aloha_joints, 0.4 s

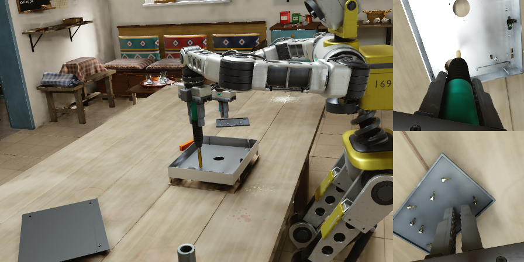R joints 71 65 -85 72 -96 78 -53, 463 -473 37, -3 -4 -100, 88 -48 0, 8. L joints 100 22 -95 84 -81 90 -69, 485 74 199, -1 0 -100, -76 65 0, 31. Torso joints 367. Base. Camera 238 1359 647, 18 -92 -34, -98 -16 -7
[1.742, 0.388, -1.659, 1.461, -1.406, 1.566, -1.206, 0.29, 1.244, 1.130, -1.482, 1.264, -1.681, 1.360, -0.930, 0.08, 0.367, 0.000, 0.000, 0.000]

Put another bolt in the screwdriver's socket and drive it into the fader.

[1.758, 0.381, -1.651, 1.450, -1.395, 1.587, -1.208, 0.00, 1.243, 1.130, -1.482, 1.263, -1.681, 1.358, -0.930, 0.08, 0.367, 0.000, 0.000, 0.000]
